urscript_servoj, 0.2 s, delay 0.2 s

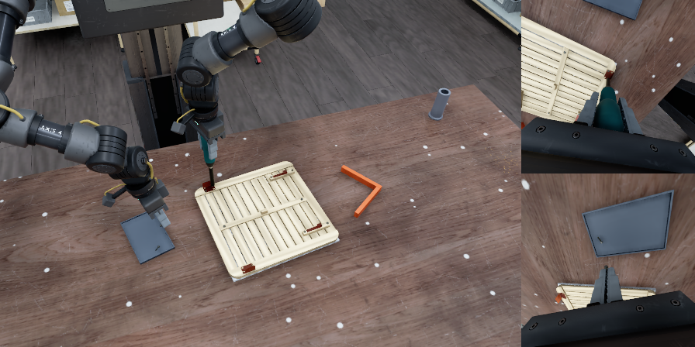R joints 68 22 -108 95 -49 -25 50, 469 -94 77, 14 22 -96, -96 -22 -19, 2. L joints 92 -2 -127 118 -55 -14 -49, 348 59 170, 0 0 -100, -96 -29 0, 34. Torso joints 869. Base. Camera 1189 -86 1007, -63 22 -74, 32 95 1
servoj([1.1791, 0.3831, -1.8789, 1.6570, -0.8541, -0.4447, 0.8752]) # right
rq_move(251) # right
servoj([1.6095, -0.0339, -2.2235, 2.0550, -0.9640, -0.2481, -0.8499]) # left
rq_move(175) # left
set_torso([0.869])
set_base([0.000, 0.000, 0.0000])

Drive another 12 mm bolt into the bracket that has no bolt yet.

servoj([1.1938, 0.4643, -1.9655, 1.7474, -0.4980, -0.4870, 0.2547]) # right
rq_move(249) # right
servoj([1.6014, -0.0312, -2.2272, 2.0477, -0.9583, -0.2517, -0.8598]) # left
rq_move(254) # left
